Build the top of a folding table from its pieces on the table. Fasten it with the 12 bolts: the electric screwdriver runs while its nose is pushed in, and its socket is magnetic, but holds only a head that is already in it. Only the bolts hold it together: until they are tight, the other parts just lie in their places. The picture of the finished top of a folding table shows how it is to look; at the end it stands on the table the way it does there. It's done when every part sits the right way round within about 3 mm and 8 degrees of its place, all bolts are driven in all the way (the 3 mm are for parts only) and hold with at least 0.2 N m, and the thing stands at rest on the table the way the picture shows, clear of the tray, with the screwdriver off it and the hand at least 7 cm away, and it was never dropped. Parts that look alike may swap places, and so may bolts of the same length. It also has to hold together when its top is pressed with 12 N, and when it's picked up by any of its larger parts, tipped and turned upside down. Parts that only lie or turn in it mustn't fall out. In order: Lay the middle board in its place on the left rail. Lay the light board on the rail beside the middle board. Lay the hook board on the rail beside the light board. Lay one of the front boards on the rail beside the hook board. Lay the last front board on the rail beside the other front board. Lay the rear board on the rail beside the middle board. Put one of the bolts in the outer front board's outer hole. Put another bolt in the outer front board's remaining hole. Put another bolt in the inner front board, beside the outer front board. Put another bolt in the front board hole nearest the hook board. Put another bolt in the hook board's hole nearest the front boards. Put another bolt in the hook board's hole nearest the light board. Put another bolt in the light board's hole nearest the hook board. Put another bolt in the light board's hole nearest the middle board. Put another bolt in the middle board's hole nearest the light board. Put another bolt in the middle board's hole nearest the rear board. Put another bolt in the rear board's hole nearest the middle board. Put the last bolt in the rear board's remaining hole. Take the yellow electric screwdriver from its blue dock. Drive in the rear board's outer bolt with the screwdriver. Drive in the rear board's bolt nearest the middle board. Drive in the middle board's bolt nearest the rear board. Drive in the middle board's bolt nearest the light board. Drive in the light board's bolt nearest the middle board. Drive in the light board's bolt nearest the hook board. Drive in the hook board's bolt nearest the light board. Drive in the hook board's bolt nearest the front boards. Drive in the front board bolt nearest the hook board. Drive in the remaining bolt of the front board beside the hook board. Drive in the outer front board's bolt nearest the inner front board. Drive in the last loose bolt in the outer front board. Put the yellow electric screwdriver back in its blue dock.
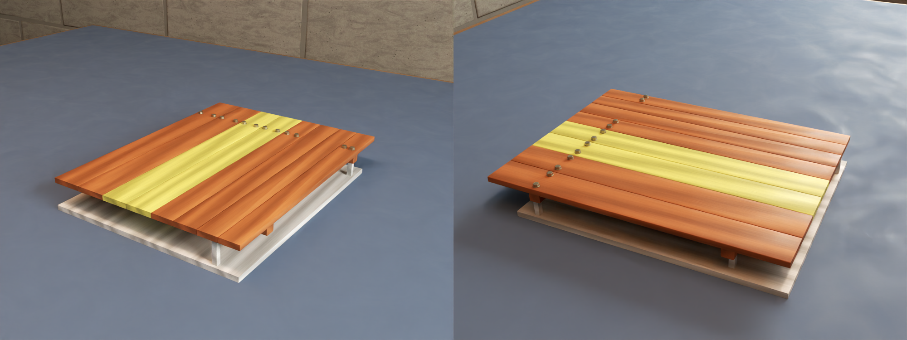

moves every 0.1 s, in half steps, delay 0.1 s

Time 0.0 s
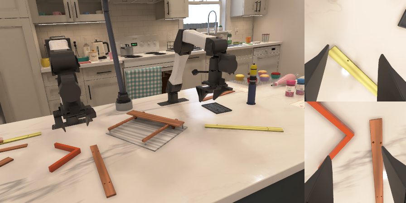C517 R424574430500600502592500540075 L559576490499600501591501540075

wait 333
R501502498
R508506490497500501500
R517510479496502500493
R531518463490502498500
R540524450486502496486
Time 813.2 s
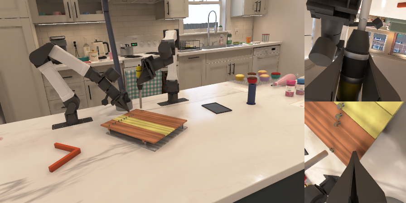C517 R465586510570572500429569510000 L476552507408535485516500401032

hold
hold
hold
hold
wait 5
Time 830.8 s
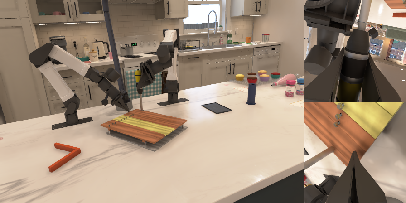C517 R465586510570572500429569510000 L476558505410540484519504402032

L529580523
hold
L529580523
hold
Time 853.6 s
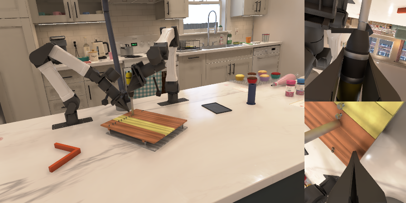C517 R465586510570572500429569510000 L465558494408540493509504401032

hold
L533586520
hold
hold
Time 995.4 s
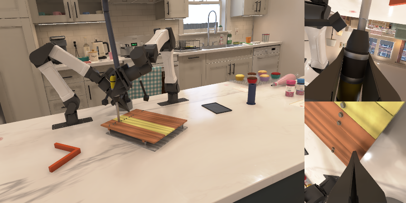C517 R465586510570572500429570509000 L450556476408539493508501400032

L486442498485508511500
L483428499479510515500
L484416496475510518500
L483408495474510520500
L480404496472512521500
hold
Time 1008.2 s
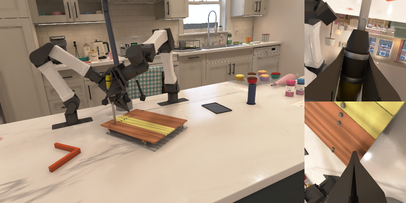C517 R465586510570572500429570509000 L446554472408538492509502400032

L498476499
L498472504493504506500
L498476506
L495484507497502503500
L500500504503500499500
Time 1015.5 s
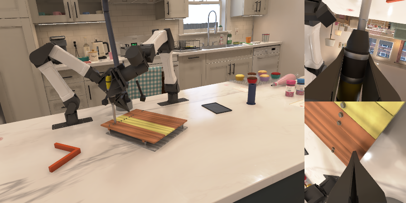C517 R465586510570572500429570509000 L446556472408540493509503400032

L535608525536488472500
L531610530538490472500
L531608530
L531610530
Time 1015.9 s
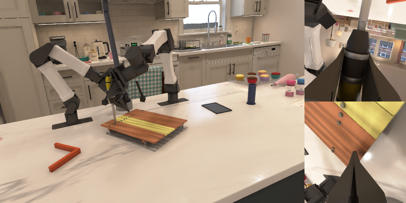C517 R465586510570572500429570509000 L446556472409540493509502400032

hold
L533610529
L533612529
L532612528
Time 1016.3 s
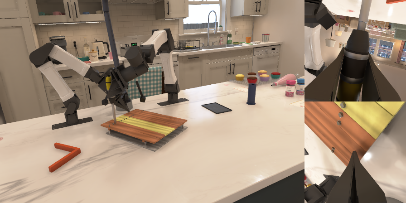C517 R465586510570572500429570509000 L446556472409540493509502400032

hold
hold
L532612528
hold
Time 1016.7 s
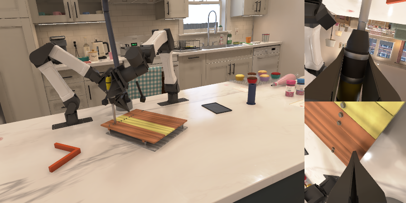C517 R465586510570572500429570509000 L446557472409540493509502400032

L534612527538488470500
L534614527
hold
hold
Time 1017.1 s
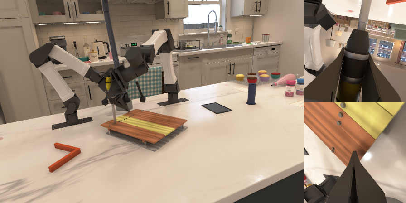C517 R465586510570572500429570509000 L446557472409540493509502400032

L534614527
hold
hold
L533614529
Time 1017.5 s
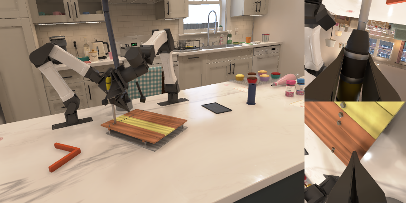C517 R465586510570572500429570509000 L446557472409540493509502400032

hold
L537616526
L536616528
hold
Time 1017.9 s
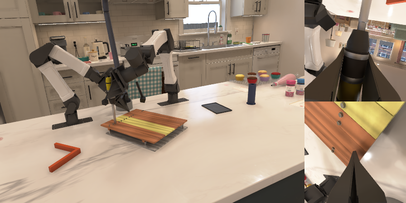C517 R465586510570572500429570509000 L446557472409540493509502400032

L535616530
hold
L535616530
hold
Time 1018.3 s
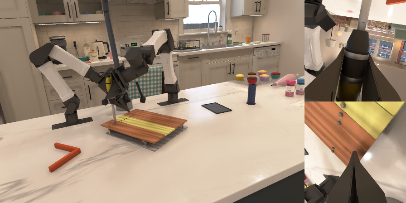C517 R465586510570572500429570509000 L446557472409540493509502400032

L535616530
hold
L534616527
hold
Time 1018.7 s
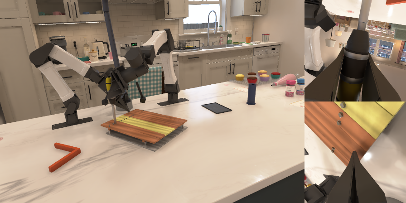C517 R465586510570572500429570509000 L446557472409540493509502400032

L536616528
hold
hold
L533618529
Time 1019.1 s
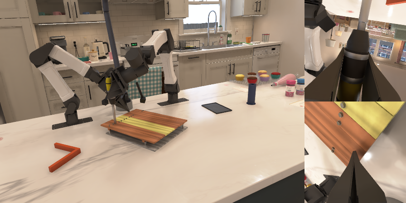C517 R465586510570572500429570509000 L446557472409540493509502400032

hold
hold
hold
L536616528
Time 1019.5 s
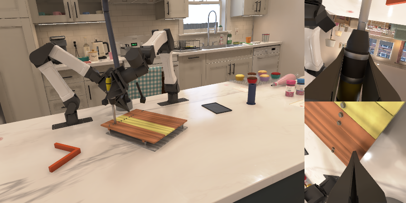C517 R465586510570572500429570509000 L446558472409540493509503400032

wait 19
L532610528536490472500
L528602527533490473500
L528588520530490476500
L524570516524492480500
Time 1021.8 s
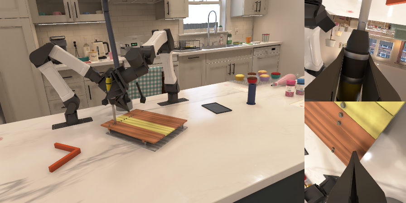C517 R465586510570572500429570509000 L446557472409540493508502400032

L518554514520494484500
L514540508514494488500
L506522507508498492500
L503506503504498495500
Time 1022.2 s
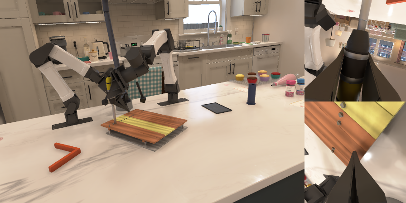C517 R465586510570572500429570509000 L446556472408539493508502400032

L494490504498500499500
L491472501494502504500
L487454499488504508500
L485438500482506512500
L481422499479508515500
L478408500474510520500
L478400500472510521500
L476398501470512520500
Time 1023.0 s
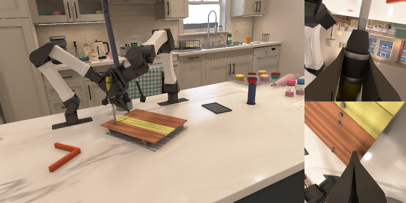C517 R465586510570572500429570509000 L446555472408538493508501400032

L476400501
L483416499
hold
hold
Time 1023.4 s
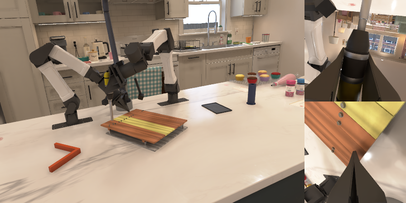C517 R465586510570572500429570509000 L444550472407535494506497400032

L488432502479506515500
hold
hold
hold
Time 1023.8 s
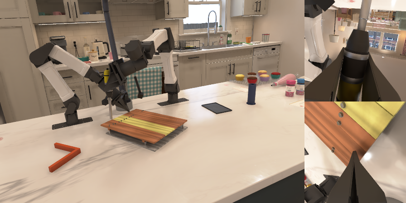C517 R465586510570572500429570509000 L444548471406533492506494400032

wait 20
L493456501489506511500
L494460498490508509500
L493464497493510506500
L493470491496510505500
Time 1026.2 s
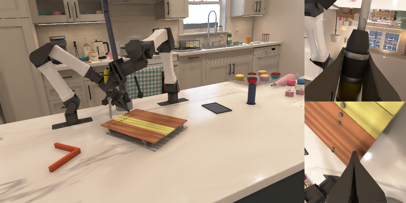C517 R465586510570572500429570509000 L444547472406534494505495400032

L494478489499510502500
L496486490499510502500
L495488491498510504500
L496486494496508505500
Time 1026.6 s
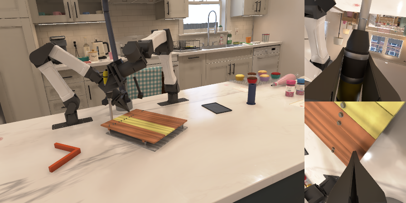C517 R465586510570572500429570509000 L444550470407537500500501400032

L493480495
L493474495
L494470493
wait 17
L491472496
L491474496
L495478491
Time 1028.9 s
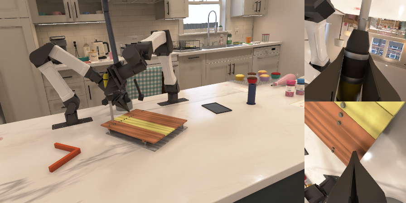C517 R465586510570572500429570509000 L444552470408538502499502400032

L496484490491502507500
L494486493
L498490495493502506500
L499498497497502503500
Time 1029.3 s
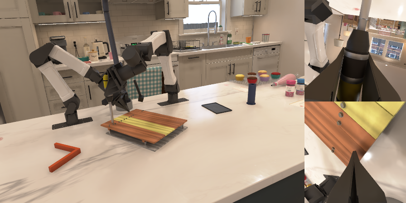C517 R465586510570572500429570509000 L444553469408539501500501400032

L500502496500500500500
L502506496
L504508495503498499500
L503506497
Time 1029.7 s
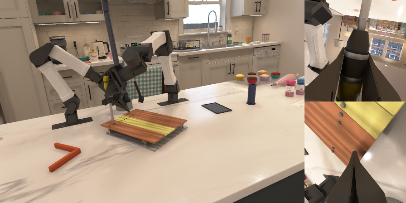C517 R465586510570572500429570509000 L445554469408539501500502400032

L505504498503500499500
L504502502500500500500
L503498503
L500500506
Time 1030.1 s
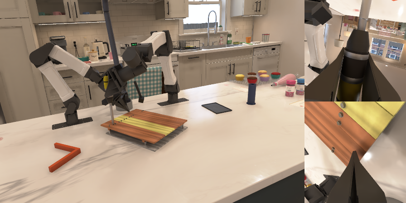C517 R465586510570572500429570509000 L445554470408539501499502400032

L498502504
L498504504503498499500
L495506502
L496506500503500497500
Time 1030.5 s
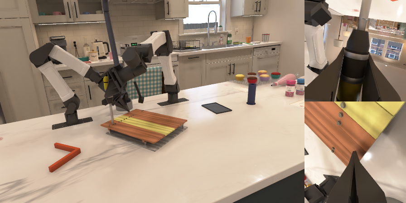C517 R465586510570572500429570509000 L444555470408539501500502400032

L497506501
L501504498503500499500
L505502498
L504498502500502500500
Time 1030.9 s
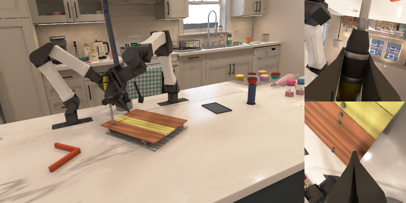C517 R465586510570572500429570509000 L444555469408539501500503400032

L505498504
L505510504505498498500
L507520505507496494500
L508528506509496493500
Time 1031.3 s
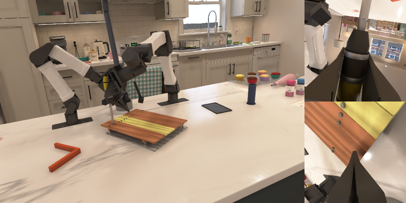C517 R465586510570572500429570509000 L444555469408539501500502400032

L513532505510496491500
L513532505
hold
hold
hold
L510534506
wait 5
L512544507514494488500
L513558510517494485500
L521572511519492480500
L525586513525490476500
L529596514529488473500
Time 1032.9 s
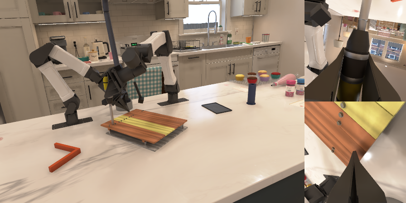C517 R465586510570572500429570509000 L444556470408540502499502400032

L532606516532488470500
L532608516
hold
L530606521
